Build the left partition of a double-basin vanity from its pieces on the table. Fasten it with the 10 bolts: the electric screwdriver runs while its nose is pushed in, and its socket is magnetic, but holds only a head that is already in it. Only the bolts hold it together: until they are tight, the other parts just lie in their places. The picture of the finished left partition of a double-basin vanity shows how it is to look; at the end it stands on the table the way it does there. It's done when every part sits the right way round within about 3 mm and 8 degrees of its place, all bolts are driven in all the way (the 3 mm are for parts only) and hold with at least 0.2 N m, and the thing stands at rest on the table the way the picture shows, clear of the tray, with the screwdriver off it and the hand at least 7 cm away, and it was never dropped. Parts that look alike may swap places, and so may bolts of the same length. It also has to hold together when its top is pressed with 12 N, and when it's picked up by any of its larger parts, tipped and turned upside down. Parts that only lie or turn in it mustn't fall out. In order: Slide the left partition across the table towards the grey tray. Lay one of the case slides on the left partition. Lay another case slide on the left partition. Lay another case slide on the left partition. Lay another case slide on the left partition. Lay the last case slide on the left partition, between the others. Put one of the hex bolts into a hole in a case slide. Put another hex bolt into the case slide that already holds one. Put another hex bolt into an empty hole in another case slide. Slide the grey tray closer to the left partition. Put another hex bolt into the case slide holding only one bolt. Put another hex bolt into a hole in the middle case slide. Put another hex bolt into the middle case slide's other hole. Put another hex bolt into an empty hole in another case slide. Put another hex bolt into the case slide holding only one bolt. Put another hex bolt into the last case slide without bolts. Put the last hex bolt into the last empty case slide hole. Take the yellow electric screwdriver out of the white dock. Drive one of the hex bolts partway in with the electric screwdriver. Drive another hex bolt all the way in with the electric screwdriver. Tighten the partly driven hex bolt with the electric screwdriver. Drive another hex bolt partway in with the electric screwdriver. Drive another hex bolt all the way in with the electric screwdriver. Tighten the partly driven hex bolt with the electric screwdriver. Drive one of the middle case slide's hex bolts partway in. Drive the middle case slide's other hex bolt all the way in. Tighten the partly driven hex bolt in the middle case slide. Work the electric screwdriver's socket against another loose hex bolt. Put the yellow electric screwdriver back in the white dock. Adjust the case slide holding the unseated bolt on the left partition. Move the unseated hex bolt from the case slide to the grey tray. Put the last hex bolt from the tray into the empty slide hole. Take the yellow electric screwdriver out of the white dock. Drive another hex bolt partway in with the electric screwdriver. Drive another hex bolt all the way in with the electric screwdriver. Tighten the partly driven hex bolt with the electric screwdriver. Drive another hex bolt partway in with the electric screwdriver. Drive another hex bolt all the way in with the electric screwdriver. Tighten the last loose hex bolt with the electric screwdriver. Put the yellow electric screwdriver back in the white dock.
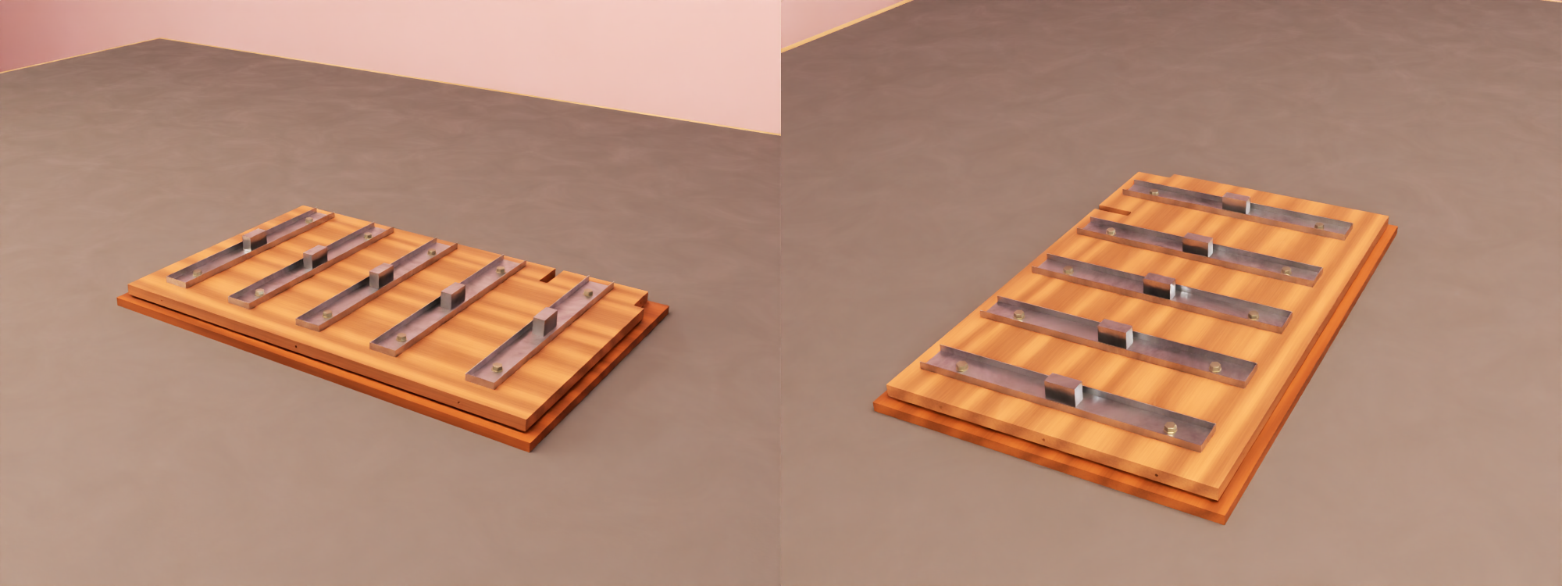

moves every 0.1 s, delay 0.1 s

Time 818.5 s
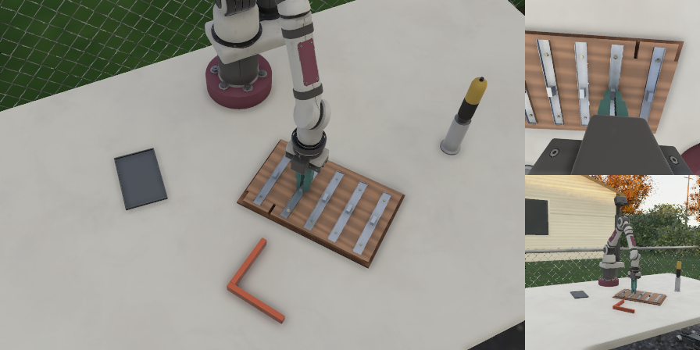C556 R523763419499600500414500552007

hold
hold
hold
hold
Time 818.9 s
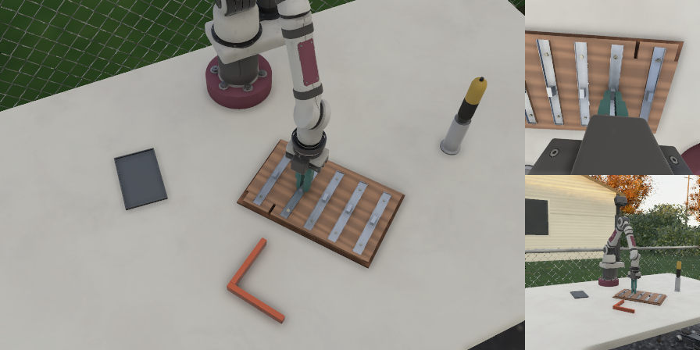C556 R523763419499600500414500552007

hold
hold
hold
hold
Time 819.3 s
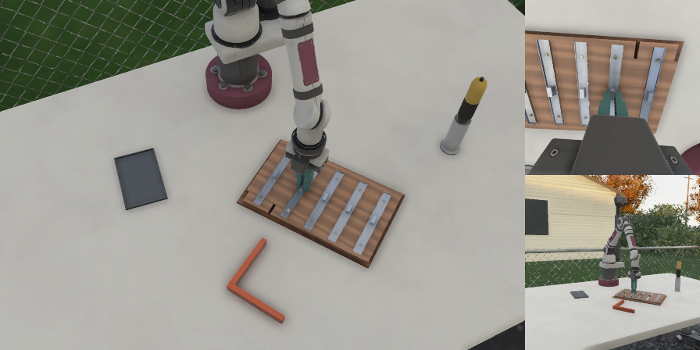C556 R523763419499600500414500552007

hold
hold
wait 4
R500500500500499500500
R499500501500498500500
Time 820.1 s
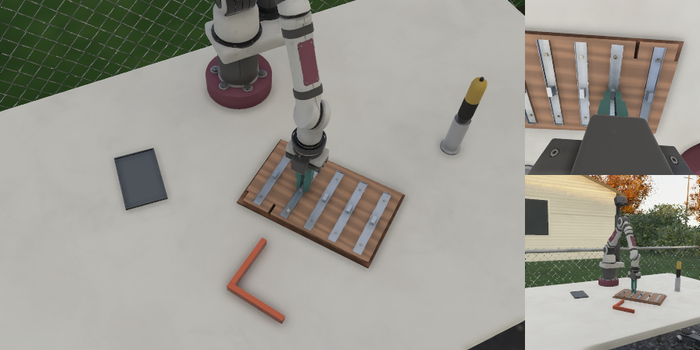C556 R523763419499600500414500552007

R498500501500498500500
hold
hold
hold
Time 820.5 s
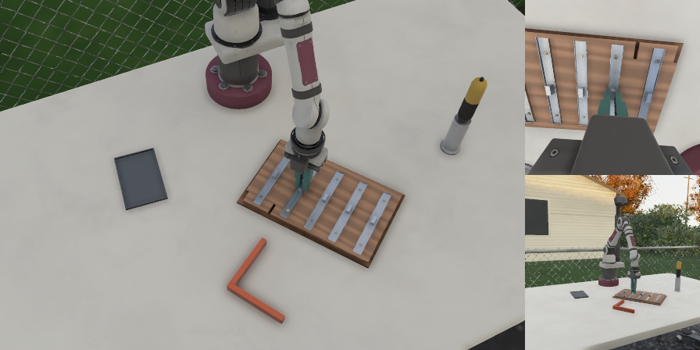C556 R523763420500600500413500550007

hold
hold
hold
hold
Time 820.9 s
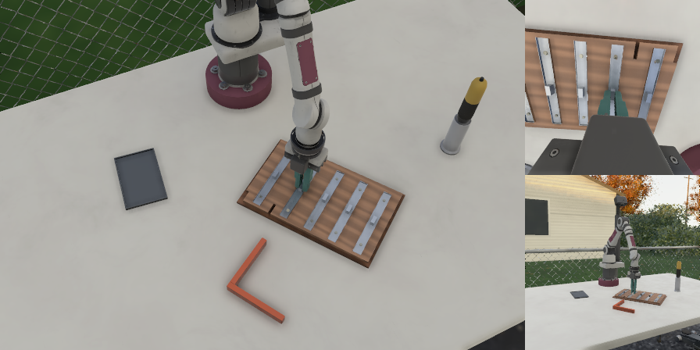C556 R523763420499600500413500550007

hold
hold
hold
hold
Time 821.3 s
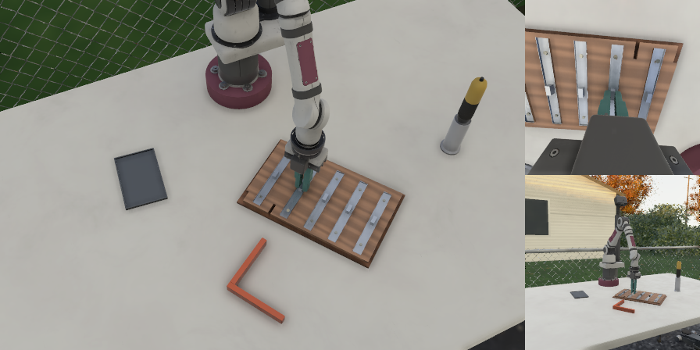C556 R523763420499600500413500550007

hold
hold
hold
hold
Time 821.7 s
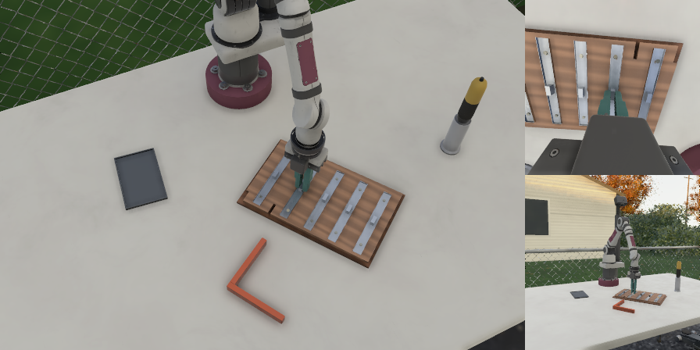C556 R523763420499600500413500550007

hold
R500500500500500500515
R500500500500500500512
hold
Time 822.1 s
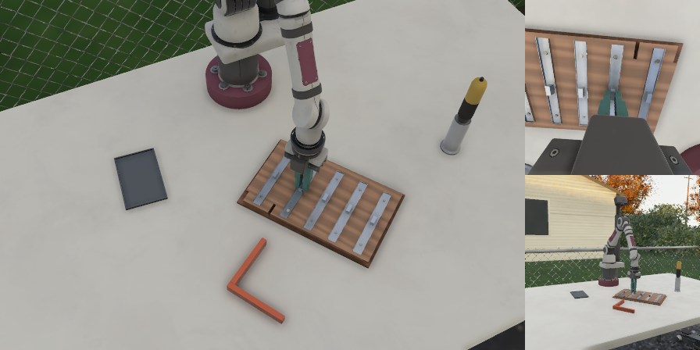C556 R523763420499600500413500550007

hold
hold
hold
hold
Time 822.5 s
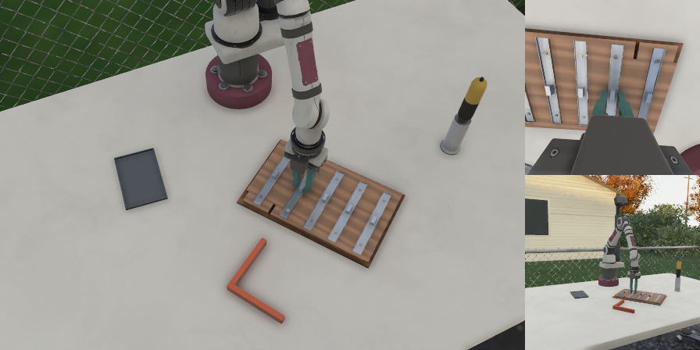C556 R523763420499600500413500550019

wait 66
R500498500
R500496500
R500494500
R500492501500501500503
R502492503500504500500
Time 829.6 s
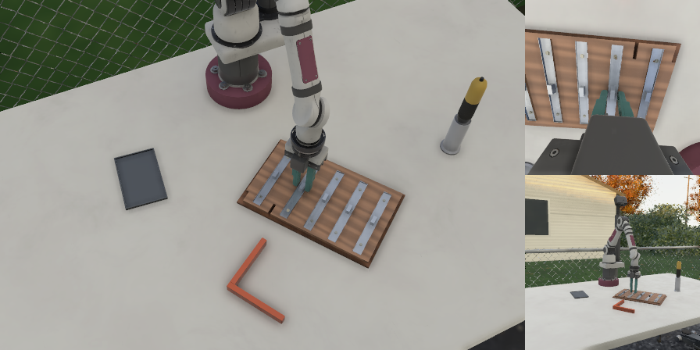C556 R523761420500600500413500550019

R505493508500510500500
R508495515501518500500
R510497521501524500500
R513499525500527500500
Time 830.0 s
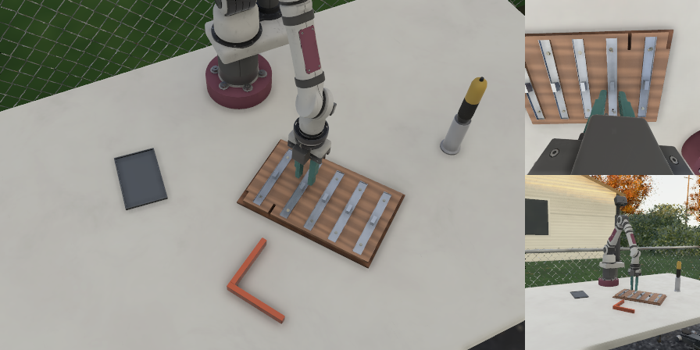C556 R525758423499600500422500562022

R513501525500526499500
R510502519500521499500
R507503513501515500500
R504504508
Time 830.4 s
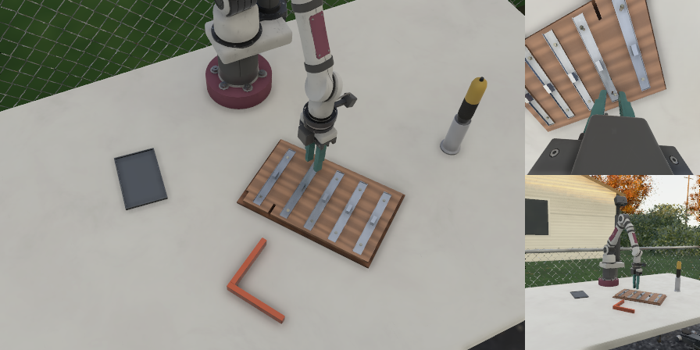C556 R530759434500600499452500588022

R501504503500502499500
R500503500
R500502500
hold
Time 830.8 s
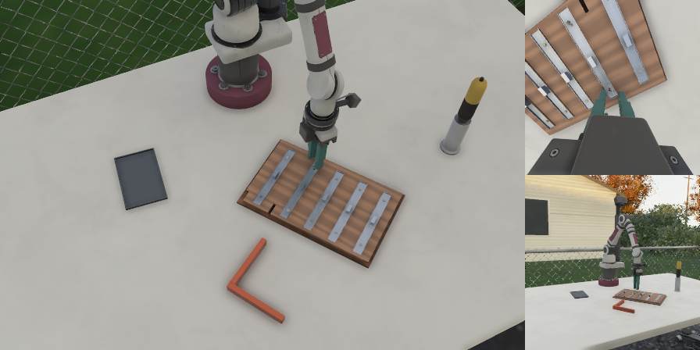C556 R530760435500600500456500590022

hold
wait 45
R500500500500500500490
hold
hold
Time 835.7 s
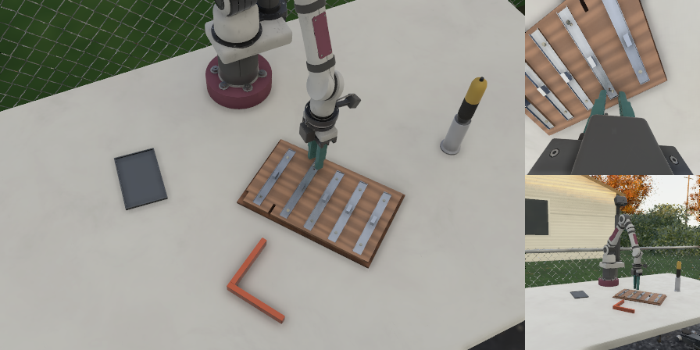C556 R530760435500600500455500590012

hold
R500501500
R499502500501499501500
R499504500501498501500
R499504500500498500500
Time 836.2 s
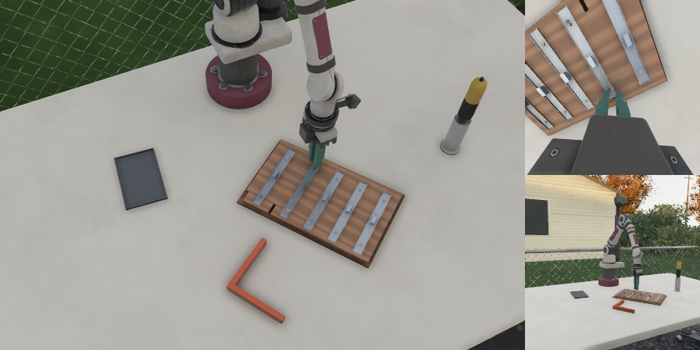C556 R530761435500600500455500589012

R499504499500498500500
R499503499500498500500
R500503500
R500503500
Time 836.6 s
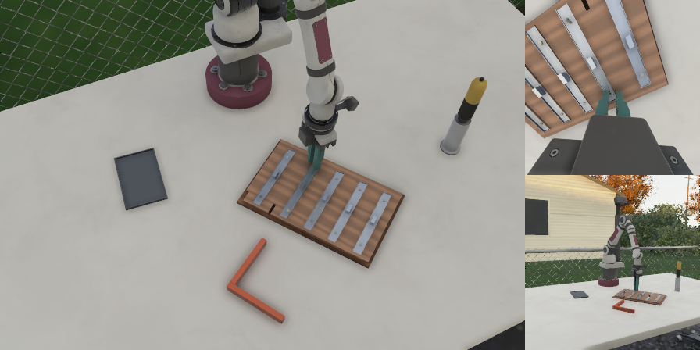C556 R530762435499600501452499588012

R500502500
hold
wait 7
R500500500500500500497
hold
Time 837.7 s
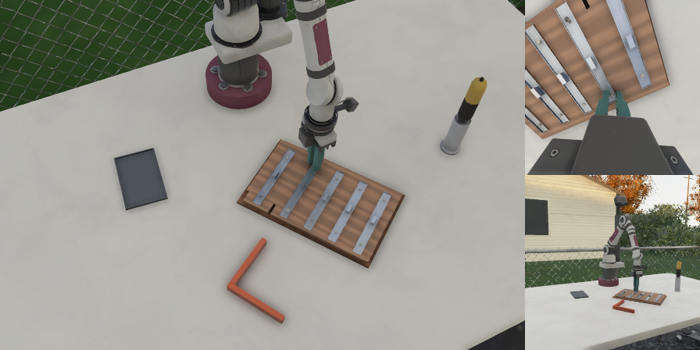C556 R530763435499600501452499588012

hold
R500500500500500500497
hold
hold
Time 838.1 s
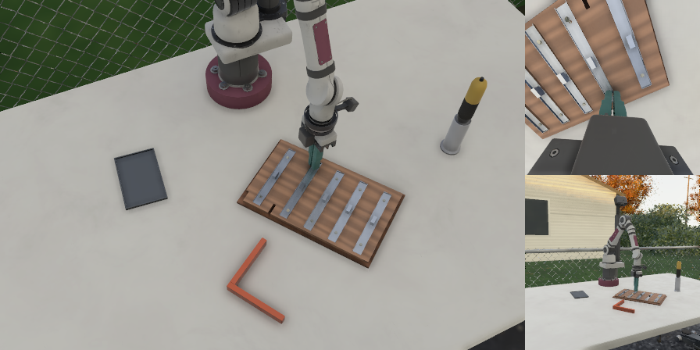C556 R530763435499600501452499588003

hold
hold
hold
hold
hold
